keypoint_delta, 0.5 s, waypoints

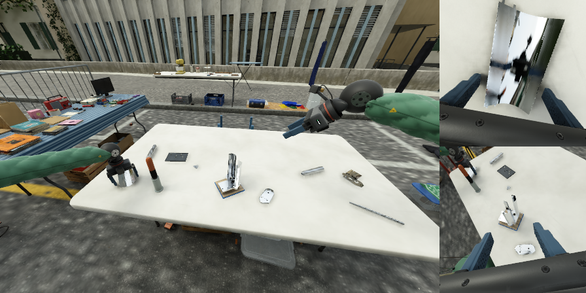R 264 261 492, -59 71 38, 54 0 84, 69. L -556 651 615, 3 100 3, 82 -4 57, 106. Base. Camera 672, 0 56 83, 100 0 0

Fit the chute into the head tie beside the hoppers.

R500500500500500500500500500 L500501500467502478533499523 B500500500
